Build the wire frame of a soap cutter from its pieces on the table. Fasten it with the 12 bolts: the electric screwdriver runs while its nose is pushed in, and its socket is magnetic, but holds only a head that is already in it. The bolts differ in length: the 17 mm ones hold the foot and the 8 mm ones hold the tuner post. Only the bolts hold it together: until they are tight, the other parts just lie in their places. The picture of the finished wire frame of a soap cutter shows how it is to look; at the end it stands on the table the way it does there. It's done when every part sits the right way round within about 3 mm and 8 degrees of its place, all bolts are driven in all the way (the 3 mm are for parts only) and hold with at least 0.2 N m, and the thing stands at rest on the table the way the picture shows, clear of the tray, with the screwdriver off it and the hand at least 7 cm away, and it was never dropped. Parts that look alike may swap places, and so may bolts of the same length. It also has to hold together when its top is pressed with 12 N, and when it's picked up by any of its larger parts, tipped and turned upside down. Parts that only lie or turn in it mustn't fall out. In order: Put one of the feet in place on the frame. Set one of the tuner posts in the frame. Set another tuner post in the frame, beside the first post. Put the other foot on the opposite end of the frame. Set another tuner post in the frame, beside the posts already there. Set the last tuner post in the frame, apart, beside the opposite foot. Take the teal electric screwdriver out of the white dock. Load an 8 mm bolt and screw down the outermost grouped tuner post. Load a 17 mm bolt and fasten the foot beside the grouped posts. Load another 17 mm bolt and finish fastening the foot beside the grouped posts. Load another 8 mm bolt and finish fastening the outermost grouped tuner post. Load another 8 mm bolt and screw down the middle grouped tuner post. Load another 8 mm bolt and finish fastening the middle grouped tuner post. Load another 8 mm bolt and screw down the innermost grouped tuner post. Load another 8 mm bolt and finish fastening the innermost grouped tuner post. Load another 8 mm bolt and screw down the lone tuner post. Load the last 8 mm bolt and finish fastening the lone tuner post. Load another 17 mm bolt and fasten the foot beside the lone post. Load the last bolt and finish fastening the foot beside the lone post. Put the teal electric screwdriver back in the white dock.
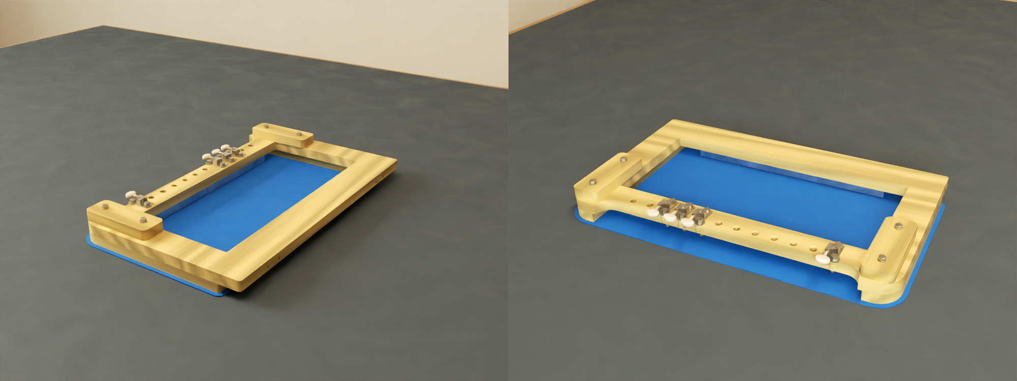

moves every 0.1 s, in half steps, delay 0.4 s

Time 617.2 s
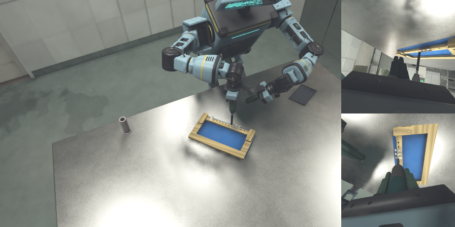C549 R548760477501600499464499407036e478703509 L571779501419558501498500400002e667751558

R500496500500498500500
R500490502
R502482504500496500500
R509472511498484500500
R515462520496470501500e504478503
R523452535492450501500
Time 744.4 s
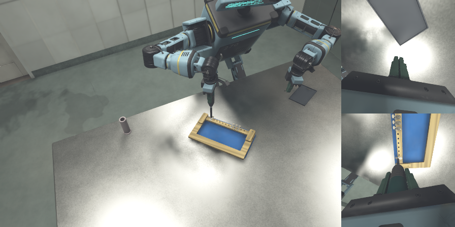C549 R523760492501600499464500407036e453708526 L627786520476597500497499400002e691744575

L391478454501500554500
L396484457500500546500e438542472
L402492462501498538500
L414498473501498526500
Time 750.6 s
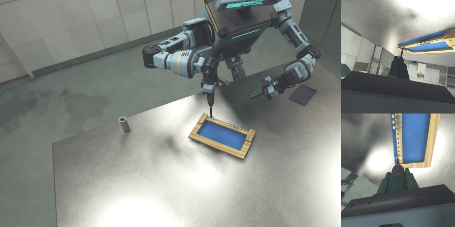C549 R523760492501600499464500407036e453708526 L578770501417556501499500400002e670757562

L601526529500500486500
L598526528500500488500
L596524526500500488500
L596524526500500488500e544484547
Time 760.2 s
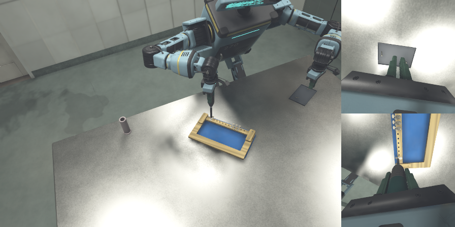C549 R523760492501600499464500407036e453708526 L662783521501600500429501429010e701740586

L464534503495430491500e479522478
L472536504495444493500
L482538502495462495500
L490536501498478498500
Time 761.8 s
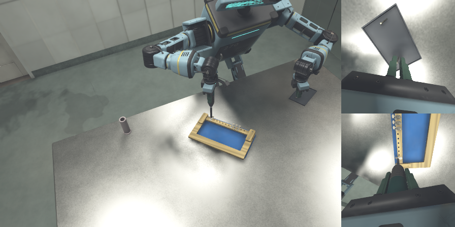C549 R523760492501600499464500407036e453708526 L650798522511599501505500400010e693750580

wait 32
L500502502
L500504502500502500500
L500508500500504500500
L500510498500504500500
L498512498500504500500
L498512498500504500500
L500510500500504500500
hold
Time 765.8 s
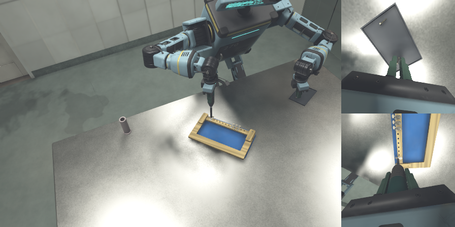C549 R523760492501600499464500407036e453708526 L650799522511599501504500400010e693750580

L500502500
L500502500
hold
L500504500500500500491
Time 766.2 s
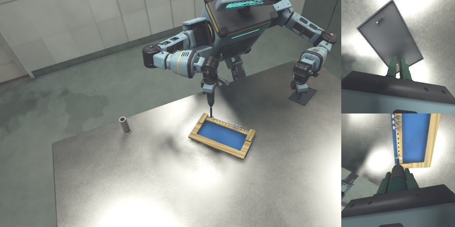C549 R523760492501600499464500407036e453708526 L649802522511599500501500400010e693751580

hold
hold
hold
hold
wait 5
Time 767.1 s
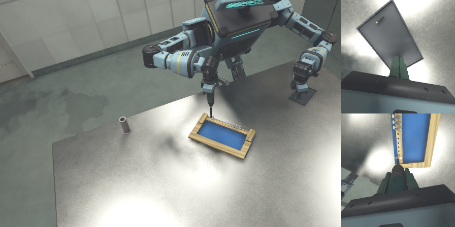C549 R523760492501600499464500407036e453708526 L649802522511599500501500400001e693751580

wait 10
L500502500
L502498500
L502490500
L500476500
L492464497499500504500
L475458491500500514500
L454458486502502528500e495490489
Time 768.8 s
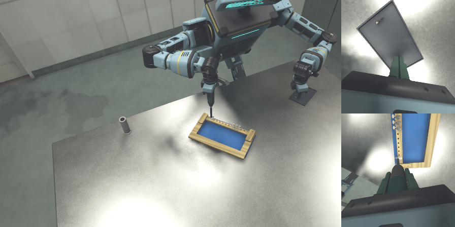C549 R523760492501600499464500407036e453708526 L650801522511599500501500400002e693751580

L429466479501502542500
L410474471501500554500
L397482469500500563500
L393480467500500564500
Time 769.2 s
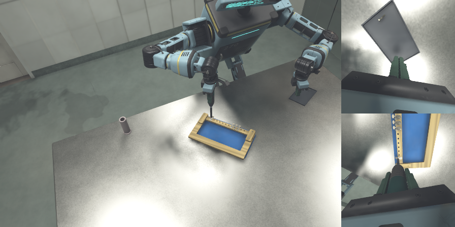C549 R523760492501600499464500407036e453708526 L644793520501600500500500400002e693749579

L393480469500500563500e466542488
L395478469500500561500
L397476469498500563500
L397474467498500565500
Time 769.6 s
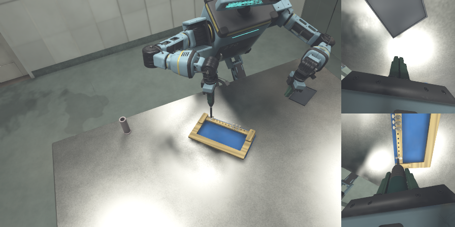C549 R523760492501600499464500407036e453708526 L626788515464593501500501400002e689753576

L397476467498500565500
L399478469500500561500
L404484474501500552500
L411490481499500540500
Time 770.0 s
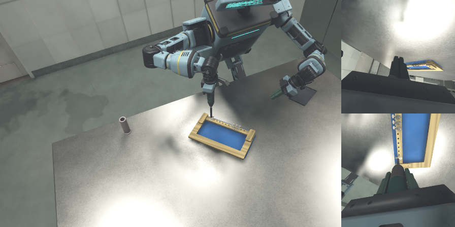C549 R523760492501600499464500407036e453708526 L604783508427568501499501400002e680763574

L424496488499498526500
L439500494500498512500
L457504497
L474504499500500502500
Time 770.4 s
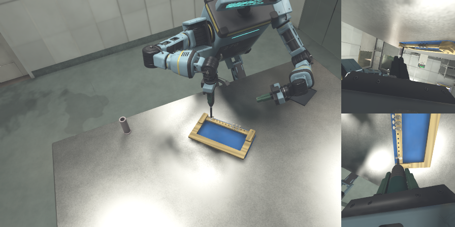C549 R523760492501600499464500407036e453708526 L583779502405532502498501400002e664774571

hold
L496502501
hold
L500500502
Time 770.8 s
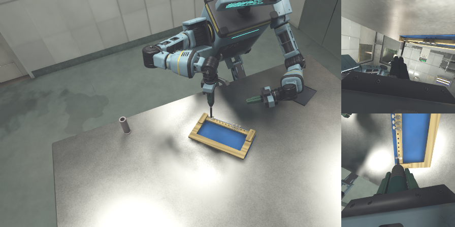C549 R523760492501600499464500407036e453708526 L571779500403524501499500400002e654778570

hold
hold
L500500500
hold
hold
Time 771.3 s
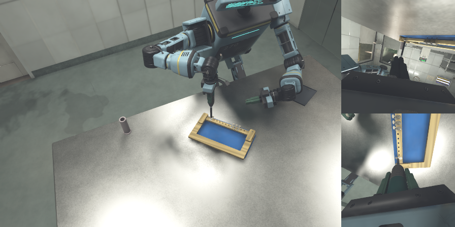C549 R523760492501600499464500407036e453708526 L570779500403523501499500400002e653779570

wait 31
R500492500500498500500
R502486502
R515472506498486500500
R530462512496472501500
R551452520492452501500
R570448523490436503500
R582446528489424505500
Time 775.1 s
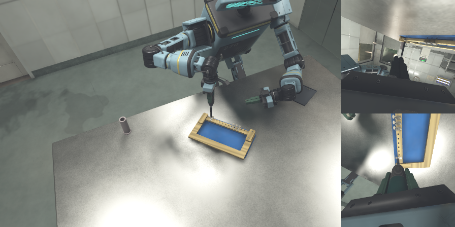C549 R523759492501600499465500406036e453708526 L570779500403523501499500400002e653779570

R586448529489420505500e566452467
R591450531489416507500
R595450530489416509500
R592460528491428509500e585460475
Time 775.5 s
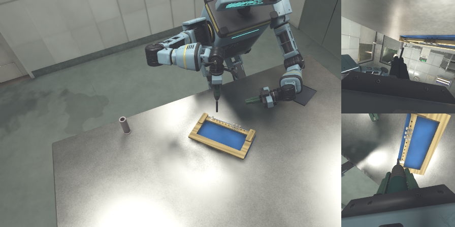C549 R533750496501600495498495400036e459703521 L570779500403523501499500400002e653779570

R586474527493446507500 Le508496497
R572490525496468502500
R557502519498484500500
R538508511
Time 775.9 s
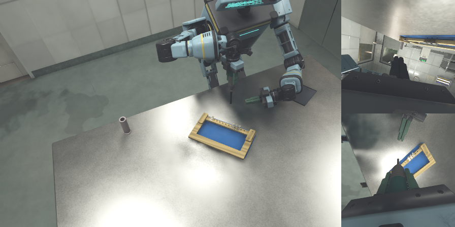C549 R552739502500599487556489418036e476693514 L570779500403523501499500400002e653778570

R521504507
R511500505
hold
R502498502
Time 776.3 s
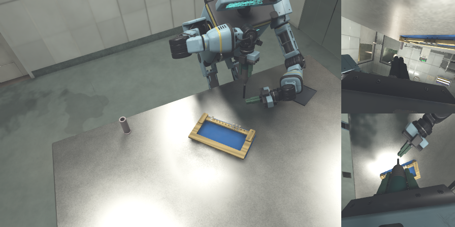C549 R568736507500599483577489438036e491688510 L570779500403523502499500400002e654778569

hold
hold
R500498500
hold
